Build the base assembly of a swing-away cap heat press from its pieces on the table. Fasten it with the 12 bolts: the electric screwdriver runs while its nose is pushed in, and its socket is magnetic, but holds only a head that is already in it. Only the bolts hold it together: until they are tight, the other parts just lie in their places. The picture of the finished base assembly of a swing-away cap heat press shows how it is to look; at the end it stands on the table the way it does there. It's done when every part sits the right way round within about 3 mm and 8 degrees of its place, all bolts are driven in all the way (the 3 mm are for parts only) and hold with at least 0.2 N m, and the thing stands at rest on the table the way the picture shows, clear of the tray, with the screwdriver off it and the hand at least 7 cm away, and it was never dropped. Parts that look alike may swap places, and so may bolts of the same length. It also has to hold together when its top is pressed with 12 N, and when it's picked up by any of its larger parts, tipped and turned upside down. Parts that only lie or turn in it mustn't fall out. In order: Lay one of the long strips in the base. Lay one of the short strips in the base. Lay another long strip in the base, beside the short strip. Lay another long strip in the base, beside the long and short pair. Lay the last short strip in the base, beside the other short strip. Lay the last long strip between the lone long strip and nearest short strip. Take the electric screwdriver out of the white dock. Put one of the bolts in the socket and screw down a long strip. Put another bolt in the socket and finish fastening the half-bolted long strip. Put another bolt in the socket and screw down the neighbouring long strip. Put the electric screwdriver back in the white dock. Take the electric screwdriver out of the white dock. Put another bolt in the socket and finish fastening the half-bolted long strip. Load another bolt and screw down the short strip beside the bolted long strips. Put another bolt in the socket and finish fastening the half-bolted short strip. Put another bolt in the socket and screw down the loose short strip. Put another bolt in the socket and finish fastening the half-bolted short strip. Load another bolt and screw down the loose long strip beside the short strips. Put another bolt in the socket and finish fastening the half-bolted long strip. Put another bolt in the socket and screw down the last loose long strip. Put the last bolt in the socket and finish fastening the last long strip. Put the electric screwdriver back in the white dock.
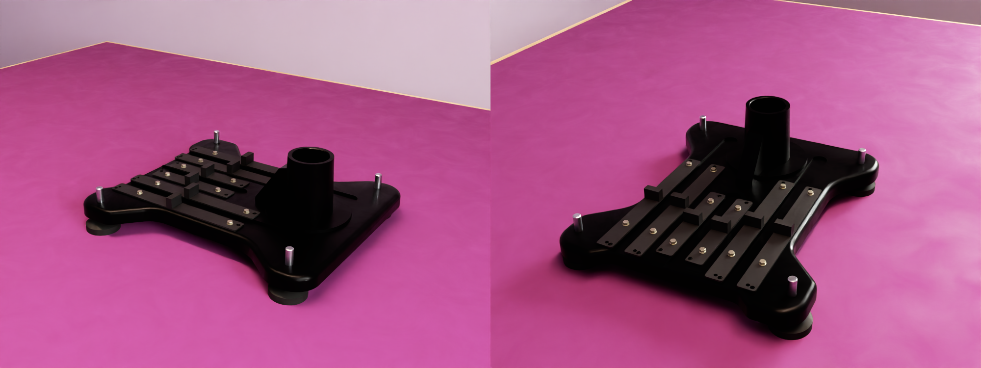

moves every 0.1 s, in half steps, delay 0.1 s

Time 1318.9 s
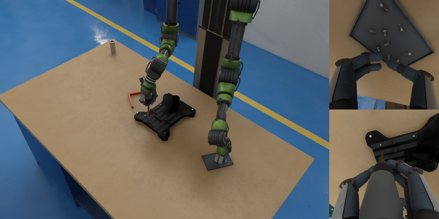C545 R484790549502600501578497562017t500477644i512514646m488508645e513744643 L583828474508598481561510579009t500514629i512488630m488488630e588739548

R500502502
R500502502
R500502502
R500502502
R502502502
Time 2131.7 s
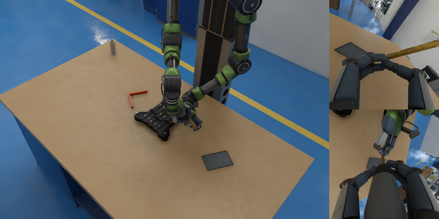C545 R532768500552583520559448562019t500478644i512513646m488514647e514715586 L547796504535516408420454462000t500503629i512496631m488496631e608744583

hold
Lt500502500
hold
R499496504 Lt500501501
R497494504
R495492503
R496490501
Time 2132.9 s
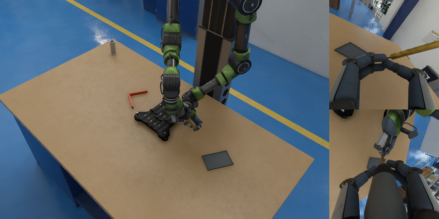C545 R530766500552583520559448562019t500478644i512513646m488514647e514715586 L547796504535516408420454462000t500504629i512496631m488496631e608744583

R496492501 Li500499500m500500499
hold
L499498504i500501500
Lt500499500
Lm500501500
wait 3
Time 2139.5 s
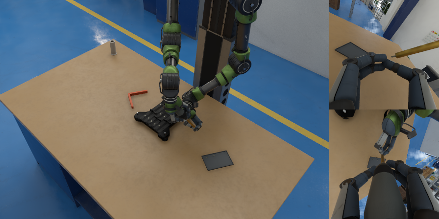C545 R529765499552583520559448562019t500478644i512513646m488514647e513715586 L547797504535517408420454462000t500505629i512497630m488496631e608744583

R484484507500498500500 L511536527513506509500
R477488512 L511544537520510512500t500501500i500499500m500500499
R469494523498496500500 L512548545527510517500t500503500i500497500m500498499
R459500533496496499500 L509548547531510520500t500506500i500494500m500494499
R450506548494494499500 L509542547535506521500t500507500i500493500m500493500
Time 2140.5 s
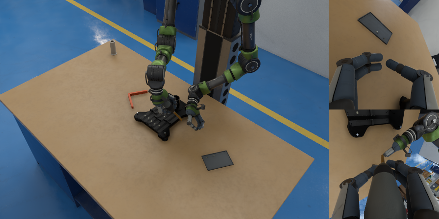C545 R512766515551584518555452568019t500478644i512513646m488514647e507726599 L552813517524557421432452445006t500512629i512489630m488489631e620741583

R455520577486504499500 L507486483522468514500
R462520572484508499500 L506484477522466514500
R471520566484512501500 L507484473520466512500
R482520562483512503500 L508486469522468514500
R493518558485512505500 L508494469521470516500
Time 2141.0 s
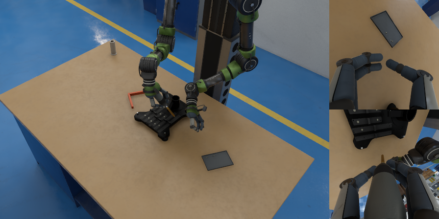C545 R503771530552585505559460570019t500478644i512513646m488514647e506737618 L553811513534573440453458422006t500512629i512489630m488489631e618742586

R506518556488512508500 L512502470523472519500
R520520555493510513500 L513508472521474520500
R530522555497506518500 L513512474520476522500
R537522550502500521500 L515514476520478524500
R540518546504498523500 L517514477520478524500
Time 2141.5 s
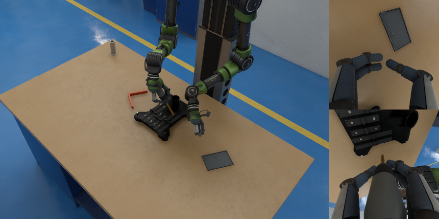C545 R506777541544590496567471568019t500478644i512513646m488514647e511743636 L556813507532586461477467408006t500512629i512489630m488489631e612743589

R541516542505496525500 L519508477520476524500
R539514542507494526500 L521504477520476524500
R537512540507494526500 L521500475520474522500
R536508535507494526500 L521502474521474520500
R532508533505492525500 L520506471523474519500
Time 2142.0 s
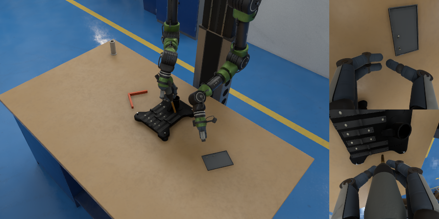C545 R514781550526597502569480569019t500478644i512513646m488514647e514744645 L560815502521596481499480402006t500512629i512489630m488489631e607743591

R530506532505492525500 L518512469523474519500
R527506530504494523500 L516520468523472519500
R523506527502494521500 L515524466523472517500
R518510522501496518500 L513526464525472517500
R513514517499496514500 L511526461525472517500
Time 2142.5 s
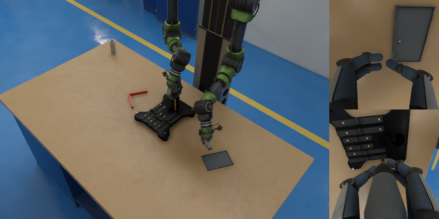C545 R520783557508600505568491573019t500478644i512513646m488514647e515744650 L563819495509600502522500402006t500512629i512489630m488489631e599744585

R508518512500498510500 L512524459525472519500
R505522507 L512522459523474519500
R503522505 L513520462519478516500
R501518504 L512518470516482513500
R501510504 L508518481511486508500
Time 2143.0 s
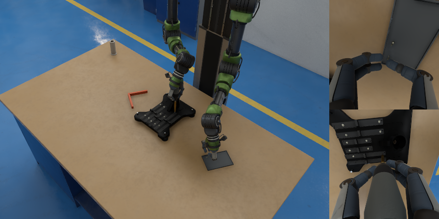C545 R521788558501600506568495573019t500478644i512513646m488514647e515745652 L565825486493598520539521410006t500512629i512489630m488489631e592744570

L504518491505492505500
hold
hold
L502498502500500500500
hold
hold
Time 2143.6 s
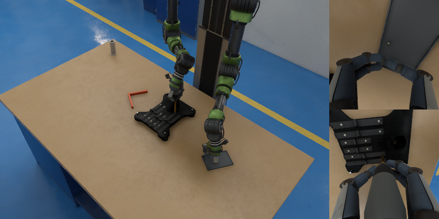C545 R521789558502600506568495573019t500478644i512513646m488514647e515745652 L566828484489597524542526413006t500512629i512489630m488489631e591743565

hold
hold
hold
hold
hold
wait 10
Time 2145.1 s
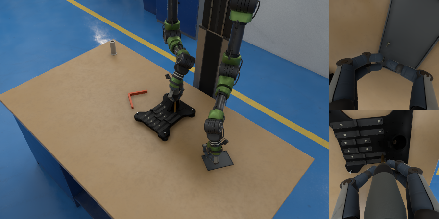C545 R521789558502600506568495573019t500478644i512513646m488514647e515745652 L566828484489597524542526413006t500512629i512489630m488489631e591743565

hold
hold
hold
hold
hold
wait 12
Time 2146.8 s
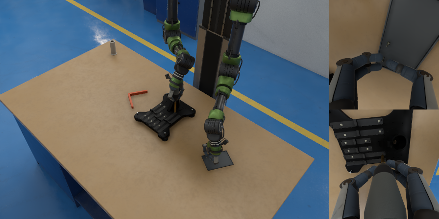C545 R521789558502600506568495573019t500478644i512513646m488514647e515745652 L566828484489597524542526413006t500512629i512489630m488489631e591743565

hold
hold
hold
hold
hold
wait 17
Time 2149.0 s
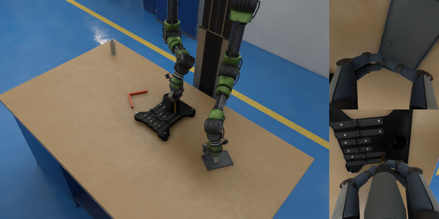C545 R521789558502600506568495573019t500478644i512513646m488514647e515745652 L566828484489597524542526413006t500512629i512489630m488489631e591743565

hold
hold
hold
hold
hold
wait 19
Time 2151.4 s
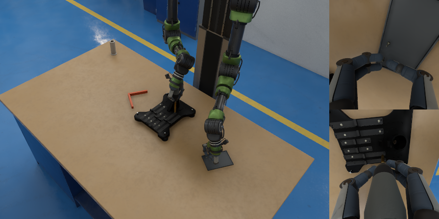C545 R521789558502600506568495573019t500478644i512513646m488514647e515745652 L566828484489597524542526413006t500512629i512489630m488489631e591743565

hold
hold
hold
hold
hold
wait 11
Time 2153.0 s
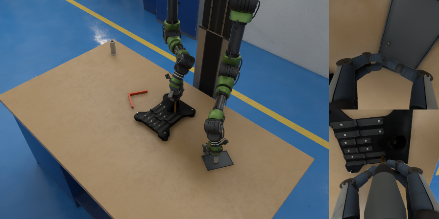C545 R521789558502600506568495573019t500478644i512513646m488514647e515745652 L566828484489597524542526413006t500512629i512489630m488489631e591743565

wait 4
R499498504
R497502507
R495504507
R497506506
R499504504
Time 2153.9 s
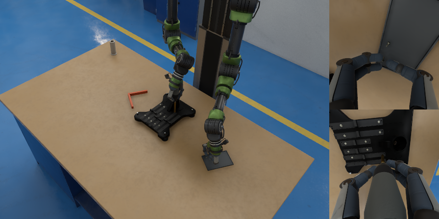C545 R521790559502600506568495573019t500478644i512513646m488514647e515745653 L566828484489597524542526413006t500512629i512489630m488489631e591743565

R499504504
R500502502
R500502502
R502502502
R502504502
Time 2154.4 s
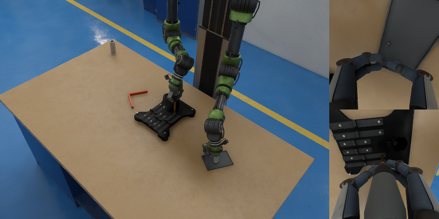C545 R520791559502600506568495573019t500478644i512513646m488514647e515745653 L566828484489597524542526413006t500512629i512489630m488489631e591743565

R499504504
R499504504
R499504504
R502504502
R500502502
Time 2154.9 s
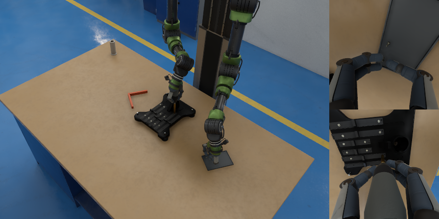C545 R520793559502600505568495573019t500478644i512513646m488514647e515745654 L566828484489597524542526413006t500512629i512489630m488489631e591743565

R500502502
R500496502
hold
hold
hold
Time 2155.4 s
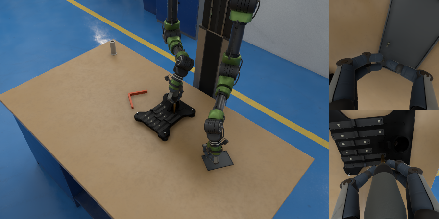C545 R520793559502600506568495573019t500478644i512513646m488514647e515745653 L566828484489597524542526413006t500512629i512489630m488489631e591743565

hold
hold
hold
hold
hold
hold
hold
R501498504
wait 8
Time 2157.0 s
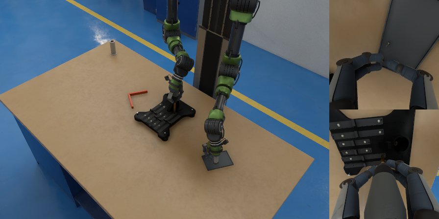C545 R521793559501600505568495573019t500478644i512513646m488514647e515745654 L566828484489597524542526413006t500512629i512489630m488489631e591743565

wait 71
R500500502
R500506502
R500512502
R500514502t500523490
R499512504i500484493
R499510504
R501512504
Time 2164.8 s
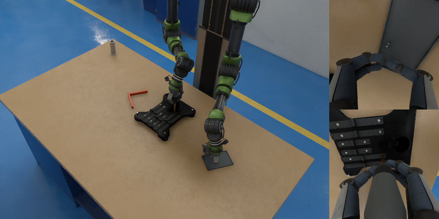C545 R520794559501600505568495573019t500478644i512513646m488514647e515745653 L566828484489597524542526413006t500512629i512489630m488489631e591743565

hold
R501514504
hold
hold
R499514504
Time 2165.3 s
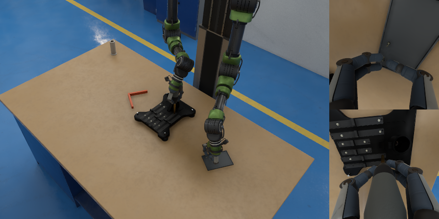C545 R521794559501600505568495573018t500478644i512513646m488514647e515745653 L566828484489597524542526413006t500512629i512489630m488489631e591743565

hold
hold
hold
R501514504
hold
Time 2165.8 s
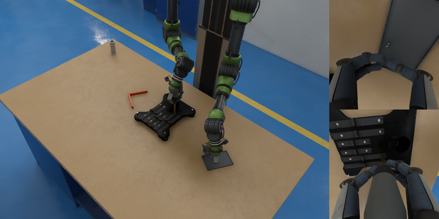C545 R520795559501600505568495573018t500478644i512513646m488514647e515745653 L566828484489597524542526413006t500512629i512489630m488489631e591743565

hold
R499514504
hold
hold
R501514504
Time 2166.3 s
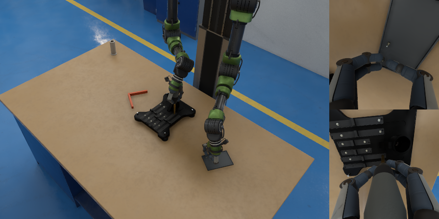C545 R520795559501600505568495573018t500478644i512513646m488514647e515745653 L566828484489597524542526413006t500512629i512489630m488489631e591743565

hold
hold
R499514506
hold
hold
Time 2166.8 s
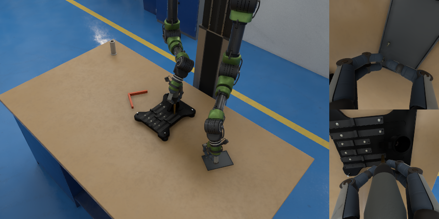C545 R520795559501600505568495573018t500478644i512513646m488514647e515745653 L566828484489597524542526413006t500512629i512489630m488489631e591743565

R501516504
hold
Ri500483492
hold
hold
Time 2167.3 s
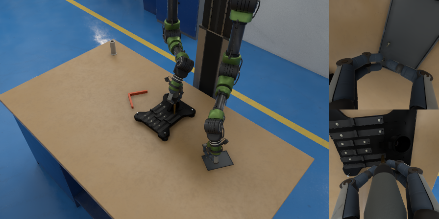C545 R521795559501600505568495573018t500478644i512513646m488514647e515745653 L566828484489597524542526413006t500512629i512489630m488489631e591743565

hold
hold
hold
hold
R499514504500500500500
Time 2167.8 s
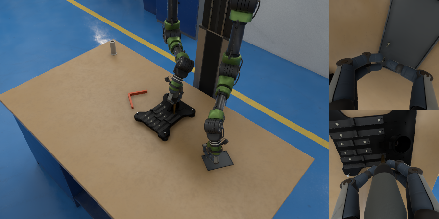C545 R521795559501600505568495573018t500478644i512513646m488514647e515745653 L566828484489597524542526413006t500512629i512489630m488489631e591743565

hold
hold
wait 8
R501510506
R501504506
R499500504
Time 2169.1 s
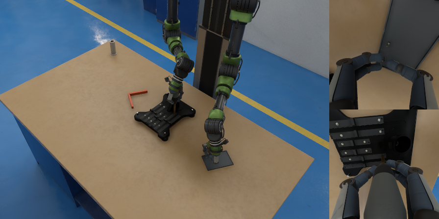C545 R521795559501600505568495573019t500478644i512513646m488514647e515745653 L566828484489597524542526413006t500512629i512489630m488489631e591743565

R499492504
R499486504
R501478504
R504468501
R507460497
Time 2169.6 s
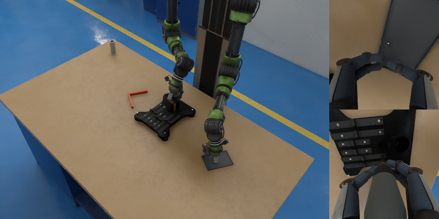C545 R520793559501600505568495573019t500478644i512513646m488514647e515745654 L566828484489596524542526413006t500512629i512489630m488489631e591744565

R509464494
R507472493
R505482495
hold
hold
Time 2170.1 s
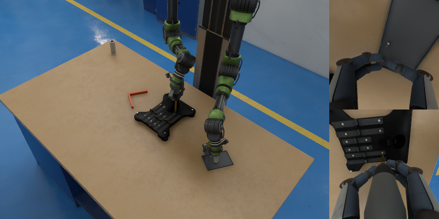C545 R522787558501600505568495573019t500478644i512513646m488514647e515745651 L566828484489597524542526413006t500512629i512489630m488489631e591743565

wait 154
Ri500484493
hold
hold
hold
hold
hold
hold
hold
hold
hold
hold
hold
hold
hold
hold
hold
hold
hold
hold
hold
hold
hold
hold
hold
hold
hold
hold
hold
hold
hold
hold
hold
hold
hold
hold
hold
hold
hold
hold
hold
hold
hold
hold
hold
hold
hold
hold
hold
hold
hold
hold
hold
hold
hold
hold
hold
hold
hold
hold
hold
hold
hold
hold
hold
hold
hold
hold
hold
hold
hold
hold
hold
hold
hold
hold
hold
hold
hold
hold
hold
hold
hold
hold
hold
hold
hold
hold
hold
hold
hold
hold
hold
hold
hold
hold
hold
hold
hold
hold
hold
hold
hold
hold
hold
hold
Ri500483492
hold
hold
hold
hold
hold
hold
hold
hold
hold
hold
hold
hold
hold
hold
hold
hold
hold
hold
hold
hold
hold
hold
hold
hold
hold
hold
hold
hold
hold
hold
hold
hold
Lt500501500i500498500m500499500
L503498505500496500500
L509500506500490500500i500499500
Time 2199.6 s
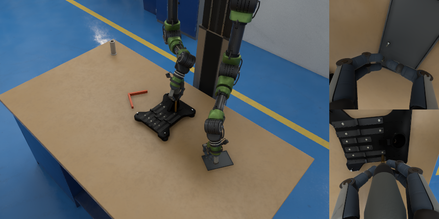C545 R522787558501600506568495573019t500478644i512513646m488514647e516745651 L566828484489597524542526413007t500513629i512488630m488488631e591743565

L513500507500484500500
L513500507500482500500
L513502509500484500500
L513502509498484500500
L515502509498484500500
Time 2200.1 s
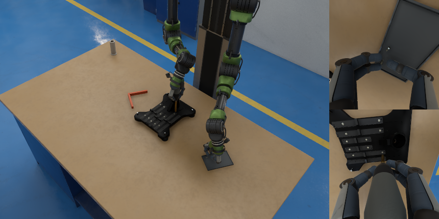C545 R522787558501600506568495573019t500478644i512513646m488514647e516745651 L569828485486596522552526419009t500513629i512488630m488488631e591744566

L515502509500482500500
L513504509500480500500
L511506506500478500500
L507508505500482500500
L506508503
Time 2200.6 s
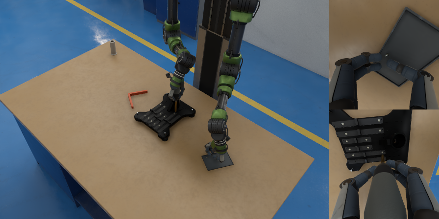C545 R522787558501600506568495573019t500478644i512513646m488514647e516745651 L571829486483597520563526427009t500513629i512488630m488488631e592744567

L502506502
L500506502500498500500
L500504502
L500504502
L500504502
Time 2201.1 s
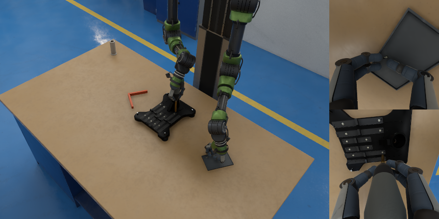C545 R522787558501600506568495573019t500478644i512513646m488514647e516745651 L572831486482596519566526429008t500513629i512488630m488488631e592744567

L500498502
Lt500501501
hold
hold
hold
hold
Lt500501501
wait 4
L502502502
L500506502498500500500
Lt500502501
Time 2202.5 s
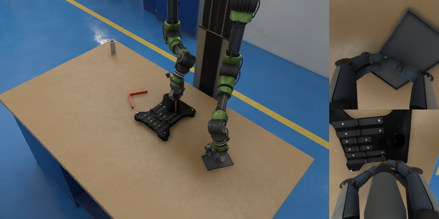C545 R522787558501600506568495573019t500478644i512513646m488514647e516745651 L572831486482597519566526429008t500513629i512488630m488488631e592744567

L499506504
L499504504
hold
Lt500497502i500505500m500505500
Lt500497501
Lt500497501i500505500m500505500
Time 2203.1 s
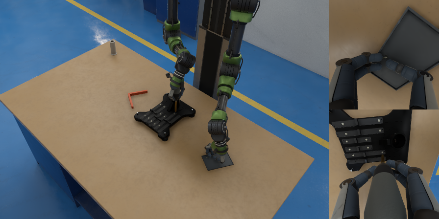C545 R522787558501600506568495573019t500478644i512513646m488514647e516744651 L572832486482597518566525429004t500511628i512489631m488490631e592744567

Lt500496501i500505500m500505500
Lt500500501i500501499m500501499
Lt500496498i500504498m500504498
Lt500492494i500508495m500508495
Lt500489492i500510495m500510494
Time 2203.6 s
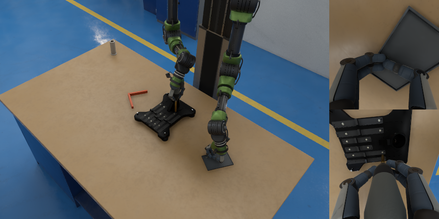C545 R522787558501600506568495573019t500478644i512513646m488514647e516745651 L572832486482597519566526429000t500506628i512495629m488495630e592744567

L500496502
Lt500492496i500506497m500507497
L500494502t500492495i500507497m500507497
L500494502t500491494i500507496m500507496
L500494502t500492495i500507496m500507496
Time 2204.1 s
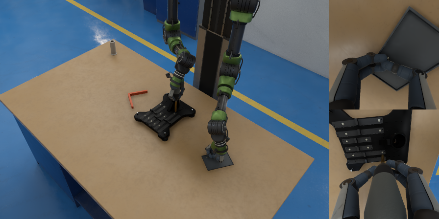C545 R522787558501600506568495573019t500478644i512513646m488514647e516745651 L572832486482597519566526429000t500503627i512497629m488498629e592744567

L502492502t500493495m500506496
L501490504i500507497
L501486504t500493496i500506497m500506497
L500484502
L500482500t500494496m500505497
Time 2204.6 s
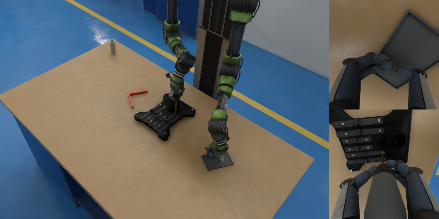C545 R522787558501600506568495573019t500478644i512513646m488514647e516745651 L572830487482597519566526429000t500503627i512497629m488498629e592744568

L500482500t500495498i500505498m500504498
Li500504498
L500492502m500503498
Lt500498499i500502499m500501499
Lt500499500i500501499
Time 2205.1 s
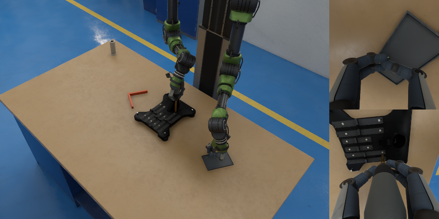C545 R522787558501600506568495573019t500478644i512513646m488514647e516745651 L572828486482597519566526429000t500503628i512497630m488497630e592744568

Lt500499499
Lt500498499i500502499
Lm500503498
Lt500497498i500503498
hold
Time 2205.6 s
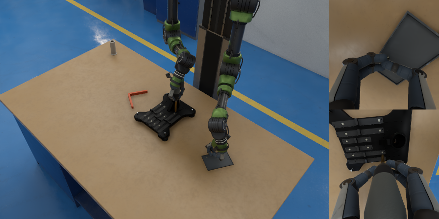C545 R522787558501600506568495573019t500478644i512513646m488514647e516745651 L572828487482597519566526429000t500503628i512497630m488497630e592744568

hold
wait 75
R500494502 L500496502
R500484502 L502480502
R500472502 L501464504498502498500
R498466500500500498500 L502456511497504495500
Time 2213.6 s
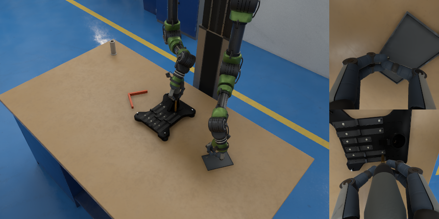C545 R522786558501600506568495573019t500478644i512513646m488514647e516745651 L572826487482597519566526429000t500503628i512497630m488497630e592744569

R496466499501500494500 L503458517494506491500
R491472496500500490500 L505464525488510488500
R485478493500500488500 L507466530483514483500
R481486492501502484500 L507470536479516480500
R480490490500502480500 L511468537477518479500
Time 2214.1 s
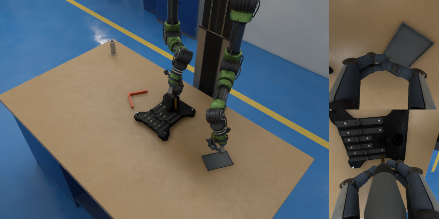C545 R520780556507600506567490573019t500478644i512513646m488514647e516744649 L573818491492599511562514423000t500503628i512497630m488497630e594745576

R476492489499502475500 L513468537475520479500
R472492485497502475500 L515464538475522479500
R469490482495502475500 L515462538475522479500
R469490480495502475500 L516460536475522479500
R469488480493502474500 L514462533475524481500
